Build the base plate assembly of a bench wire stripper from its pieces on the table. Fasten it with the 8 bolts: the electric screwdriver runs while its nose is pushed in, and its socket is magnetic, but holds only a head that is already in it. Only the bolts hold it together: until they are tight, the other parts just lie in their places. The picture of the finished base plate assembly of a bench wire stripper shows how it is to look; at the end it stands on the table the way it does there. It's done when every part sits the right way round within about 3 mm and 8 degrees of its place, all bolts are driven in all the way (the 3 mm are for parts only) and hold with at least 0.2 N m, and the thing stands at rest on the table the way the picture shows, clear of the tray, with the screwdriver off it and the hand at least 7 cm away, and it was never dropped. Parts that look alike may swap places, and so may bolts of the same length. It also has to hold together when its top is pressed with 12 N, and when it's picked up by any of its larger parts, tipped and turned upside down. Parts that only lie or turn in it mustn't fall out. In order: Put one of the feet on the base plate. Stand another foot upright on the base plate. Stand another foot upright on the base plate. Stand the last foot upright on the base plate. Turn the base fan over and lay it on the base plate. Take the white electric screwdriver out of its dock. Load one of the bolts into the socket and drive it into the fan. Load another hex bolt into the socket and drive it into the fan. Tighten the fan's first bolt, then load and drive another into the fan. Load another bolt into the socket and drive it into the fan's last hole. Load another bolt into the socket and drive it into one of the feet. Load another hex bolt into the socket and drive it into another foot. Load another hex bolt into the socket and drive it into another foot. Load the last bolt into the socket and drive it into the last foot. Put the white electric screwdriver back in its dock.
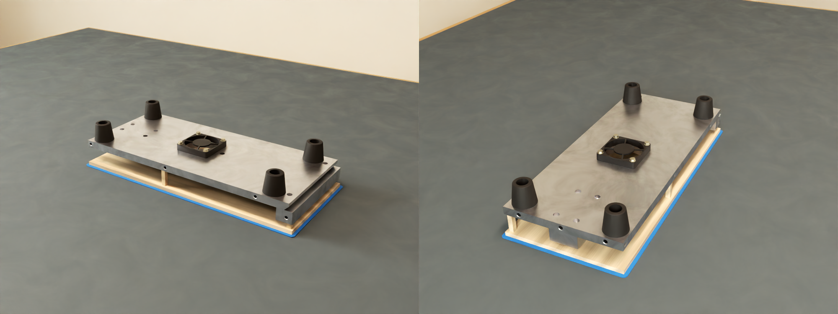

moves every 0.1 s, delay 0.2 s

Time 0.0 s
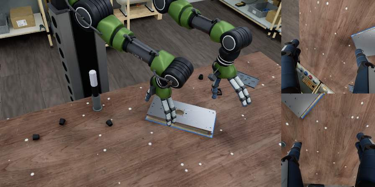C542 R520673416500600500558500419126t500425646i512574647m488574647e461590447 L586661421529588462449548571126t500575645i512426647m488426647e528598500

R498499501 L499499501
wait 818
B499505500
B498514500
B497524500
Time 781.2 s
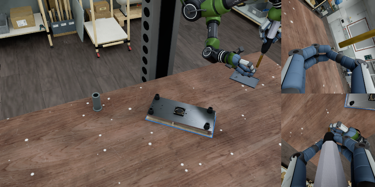C542 R637634484498600496401498516019t500483645i512521646m488518646e564624536 L634676481579521443483417447000t500504629i512497631m488496631e603632594

R500501501
R500500501
hold
hold
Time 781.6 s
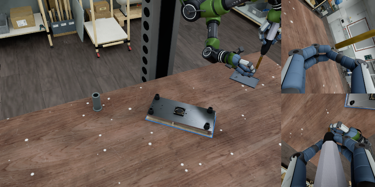C542 R637635484498600496401498517019t500483645i512521646m488518646e564624536 L634676481579521443483417447000t500504629i512497631m488496631e603632594

hold
hold
hold
Ri500475490
hold
hold
hold
Rm500477490
hold
hold
hold
hold
hold
hold
hold
hold
hold
Ri500475489
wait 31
R500499501
R500500501
hold
R499499501
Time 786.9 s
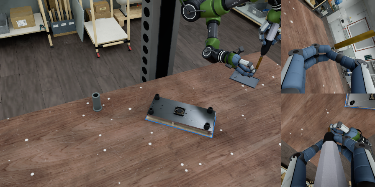C542 R637636483498600496401498516019t500483645i512521646m488518646e564624536 L634676481579521443483417447000t500504629i512497631m488496631e603632594

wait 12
R500499501
R500500501
hold
hold
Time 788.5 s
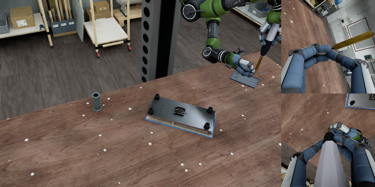C542 R637636483498600496401498516019t500483645i512521646m488518646e563624536 L634676481579521443483417447000t500504629i512497631m488496631e603632594

R499499502
R499499502500499500500
R500499502500495501500
R500499502500493501500
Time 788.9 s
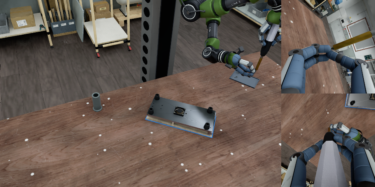C542 R637636483498600496401498516019t500483645i512521646m488518646e563624536 L634676481579521443483417447000t500504629i512497631m488496631e603632594

R500499501500501500500
R500498501499509499500
R500498501499508499500
R499497501500501500500
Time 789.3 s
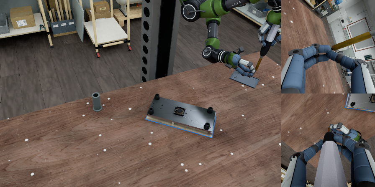C542 R637637483497600496401498514019t500483645i512521646m488518646e563624536 L634676481579521443483417447000t500504629i512497631m488496631e603632594

R499494501
R499491501
R499488502
R499486503
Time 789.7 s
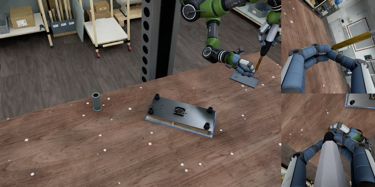C542 R637636483497600496401498517019t500483645i512521646m488518646e564624536 L634676481579521443483417447000t500504629i512497631m488496631e603632594

R500484503
R501485502
R501489502
hold
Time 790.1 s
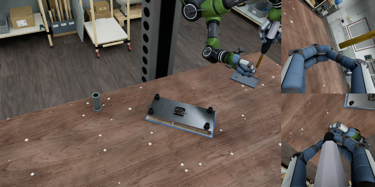C542 R637632483497600496401498517019t500483645i512521646m488518646e565623535 L634676481579521443483417447000t500504629i512497631m488496631e603632594

hold
hold
hold
hold
R499498501
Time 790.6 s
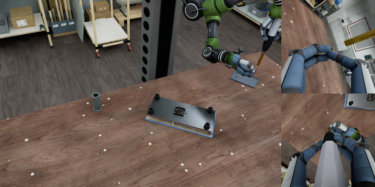C542 R637630483497600496401498517019t500483645i512521646m488518646e565622534 L634676481579521443483417447000t500504629i512497631m488496631e603632594

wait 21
Li500502499
Lt500498499i500503499m500503498
hold
hold
Lt500501500i500499499m500500499
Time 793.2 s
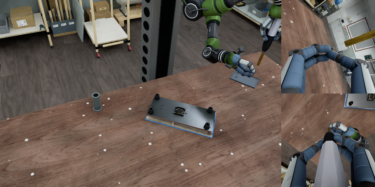C542 R637630483497600496401498517019t500483645i512521646m488518646e565622534 L634676481579521443483417447000t500504629i512497631m488496631e603632594

hold
Lt500499500i500500499m500501499
Lt500497499i500503499m500504499
Lt500496498i500504498m500504498
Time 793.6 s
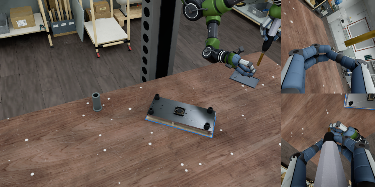C542 R637630483497600496401498517019t500483645i512521646m488518646e565622534 L634676481579521443483417447000t500505628i512496630m488496630e603632594

Lt500498499i500503499m500504499
Lt500501501i500499500m500500499
hold
hold
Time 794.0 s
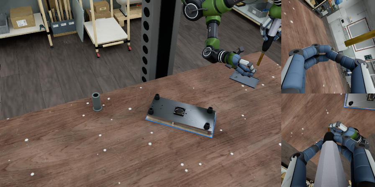C542 R637630483497600496401498517019t500483645i512521646m488518646e565622534 L634676481579521443483417447000t500504628i512497630m488497631e603632594

Lt500499500i500501499m500502499
Lt500499499
hold
R499496502 Lt500497498i500504498m500504498
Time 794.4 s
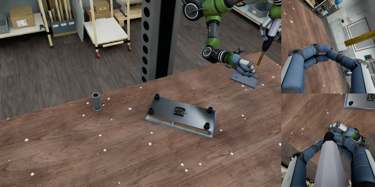C542 R637630483497600496401498517019t500483645i512521646m488518646e565622534 L634676481579521443483417447000t500504629i512496631m488496631e603632594

R498488503
R493482506 Lt500498499
R478488514501499499500 Lt500500501i500500499m500501500
R462500521502499499500
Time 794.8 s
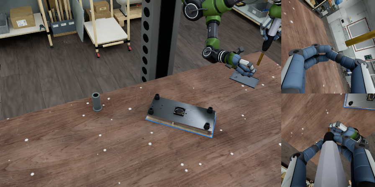C542 R637629484497600496401498517019t500483645i512521646m488518646e566622534 L634676481579521443483417447000t500504628i512497630m488497630e603632594

R449510527503499499500
R447513528 Lt500497498i500504498m500504498
R454511525502499499500 Li500503498m500503498
R465508520502499500500 L499498503
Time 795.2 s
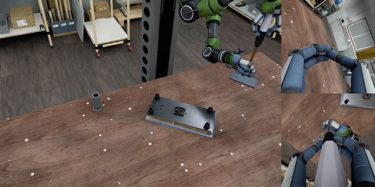C542 R625629490499600498401499516019t500483645i512521646m488518646e556629539 L634676481579521443483417447000t500504629i512496631m488496631e603632594

R479505512t500527486i500474489 L494497509500500501500t500501501i500499500m500500499
L492497517501498505500
R495502503i500475489m500478490 L498501524504495514500i500500499
L506507529507491523500t500497498i500504498m500504498
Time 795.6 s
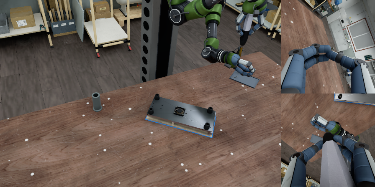C542 R614631496502600500401502515019t500483644i512520646m488518646e549633543 L633676482580520443483417447000t500504629i512496631m488496631e602634597

Ri500476489 L513513533509489529500t500499499i500501499m500502499
Rm500480491 L516516534509488532500t500498499i500504499m500504499
Rt500531485i500478489 L519519534510487534500t500501501i500500499m500501500
R498501500499500504500 L518522533510487535500
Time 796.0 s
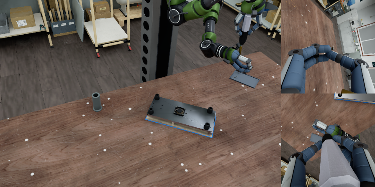C542 R614631496503600501401503515019t500480645i512518646m488515645e549634543 L634679492579542455509420440000t500503628i512497630m488496631e603638607

Rt500528487i500473487m500478491 L517523533510487534500i500499500
R499500500t500526488i500471485 L516526534510487534500t500497498i500503498m500503498
L516529534510487534500t500499500i500501500m500501499
Rt500525489i500469484 L516533534510486534500t500497498i500504498m500503498
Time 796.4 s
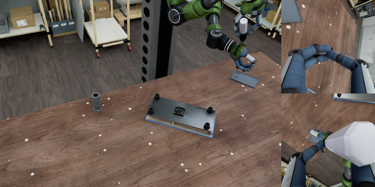C542 R614632496502600501401502515020t500484643i512523649m488519645e549634543 L640688503563573473546437437000t500504629i512496631m488496631e606640614

Rt500524490i500470484m500475490 L517535533510486535500
Ri500470484 L517538533511486535500
Rt500529486i500474487m500479491 L518539533511486534500t500501501i500499500m500500499
Rt500530485i500475488 L518541533511485533500
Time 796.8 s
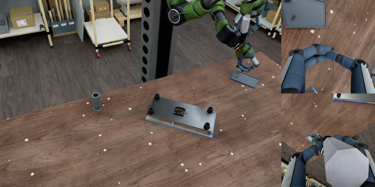C542 R613632496501600501401500515020t500482645i512520646m488517646e549634543 L645699514534593490574467442000t500503628i512497630m488497631e610640616

L517543532510485532500
L516544530509487529500t500499499i500501499m500502499
L511539523507490521500
L507531514504494513500
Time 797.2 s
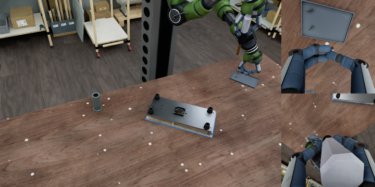C542 R613632496499600500401499515020t500482645i512520646m488517646e549633543 L650714525497600504589504454000t500504629i512496631m488496631e615639613

L502518506t500495497i500505497m500505497
L500508503t500499499i500501499m500502499
Lt500499500
hold
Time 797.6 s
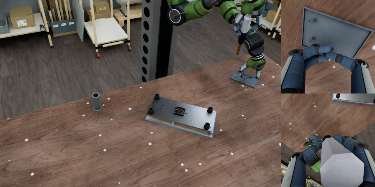C542 R614632496499600500401499515020t500482645i512520646m488517646e549633543 L652724530481598508590520461000t500503628i512497630m488497630e618638609

hold
hold
hold
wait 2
L500499501
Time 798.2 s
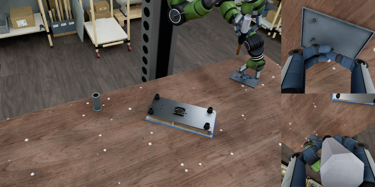C542 R614632496499600500401499515020t500482645i512520646m488517646e549633543 L652724530481598508590520461000t500503628i512497630m488496630e618638609

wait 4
Rm500480492
hold
hold
hold
L499500501
L499503500
L499507500
L499509500
L499509501
hold
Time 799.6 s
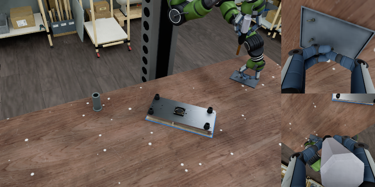C542 R613632496499600500401499515020t500482645i512520646m488517646e549633543 L652726530481598508590520461000t500503628i512497630m488496630e619638608

Lt500500499
Lt500502501i500498500m500499500
Lt500507501i500494500m500495500
Lt500509501i500491500m500492500
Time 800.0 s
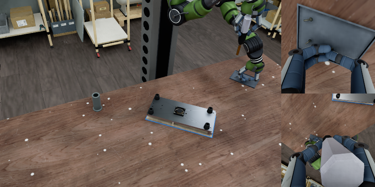C542 R614632496499600500401499515020t500482645i512520646m488517646e549633543 L652728530481598508590520461000t500504628i512497630m488496630e619638608

Lt500508501m500493500
hold
hold
Lm500499500
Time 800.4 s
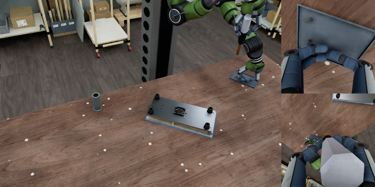C542 R613632496499600500401499515020t500482645i512520646m488517646e549633543 L652728530481598508590520461007t500512630i512489630m488489630e619638608

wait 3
L499496501
L499492501
L499487500
L499484500
L499488501
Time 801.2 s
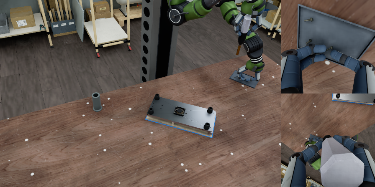C542 R614632496499600500401499515020t500482645i512520646m488517646e549633543 L652726530481598508590520461009t500513630i512488630m488488631e619638609

L499493501
hold
hold
hold
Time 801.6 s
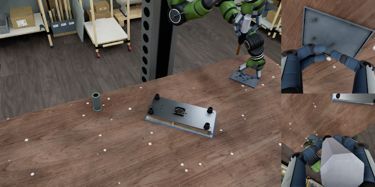C542 R613632496499600500401499515020t500482645i512520646m488517646e549633543 L652723530481598508590520461009t500513630i512488630m488488631e618638610

hold
hold
hold
Ri500474487
hold
hold
hold
hold
hold
hold
hold
hold
hold
hold
hold
hold
hold
hold
hold
hold
hold
hold
hold
hold
hold
hold
hold
hold
Rm500481492
hold
hold
hold
hold
hold
hold
hold
hold
hold
hold
hold
hold
hold
hold
hold
hold
hold
hold
hold
hold
hold
hold
hold
hold
hold
hold
hold
hold
hold
hold
hold
hold
hold
hold
hold
hold
hold
hold
Rm500481493
hold
hold
Ri500473486
hold
hold
hold
hold
hold
hold
hold
hold
hold
hold
hold
hold
hold
hold
hold
hold
hold
hold
hold
hold
hold
hold
hold
hold
hold
hold
hold
hold
hold
hold
hold
hold
hold
hold
hold
hold
Rt500529486
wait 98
Ri500472485
hold
hold
hold
hold
hold
hold
hold
hold
hold
hold
hold
hold
hold
Rm500482493
hold
hold
hold
hold
hold
hold
hold
hold
hold
hold
hold
hold
hold
hold
hold
hold
hold
hold
hold
hold
hold
hold
hold
hold
hold
hold
hold
hold
hold
hold
hold
hold
hold
hold
hold
hold
hold
hold
hold
hold
hold
hold
R493499500500502500500
R480500497499506501500
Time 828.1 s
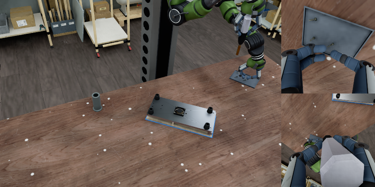C542 R614632496499600500401499515020t500482645i512520646m488517646e549633543 L652723530481598508590520461009t500513630i512488630m488488631e618638610

R464503495499510502500
R449506494499514503500
R439508493499517503500
R434509492499518504500
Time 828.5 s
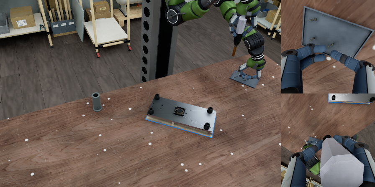C542 R606633494498600500402498522020t500482645i512520646m488517646e547635544 L652723530481598508590520461009t500513630i512488630m488488631e618638610

R434509491499518504500
R435508491499518504500
R435509492499518504500
R434510493499519505500
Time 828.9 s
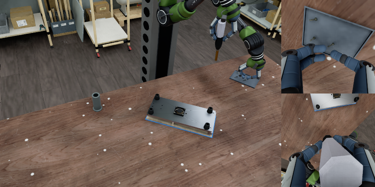C542 R582637490494600500410495544020t500482645i512520646m488517646e534639551 L652723530481598508590520461009t500513630i512488630m488488631e618638610

R433511494499519505500
R433511493499519505500
R434511493499518504500i500473486
R434512492499518504500
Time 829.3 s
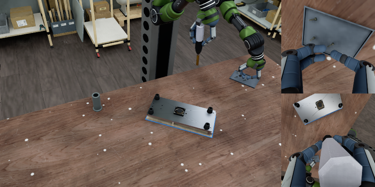C542 R560641487490599501422492562020t500482645i512520646m488517646e526642557 L652723530481598508590520461009t500513630i512488630m488488631e618638610

R434512491499518504500
R434511491499519505500
R435510490499519505500
R434510491499519505500
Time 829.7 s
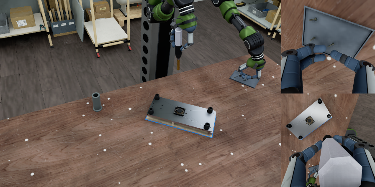C542 R538645484486599502437489577020t500482645i512520646m488517646e521642562 L652723530481598508590520461009t500513630i512488630m488488631e618638610

R434511491499518505500
R434511491499518505500
R434511492499518505500
R433510492499518505500
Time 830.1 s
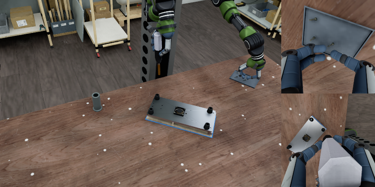C542 R516650480482598505456487589020t500482645i512520646m488517646e519642563 L652723530481598508590520461009t500513630i512488630m488488631e618638609

R433509492499518505500
R433509491498519505500
R434509491498519505500
R435509491498518504500
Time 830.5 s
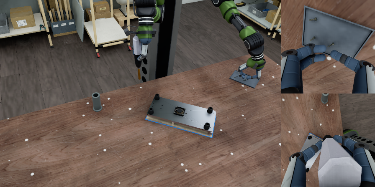C542 R494653477479597509477487596020t500482645i512520646m488517646e517642561 L652723530481598508590520461009t500513630i512488630m488488631e618638609

R435509491499518504500
R435510492499518505500
R434509492499518505500
R434508492499518505500
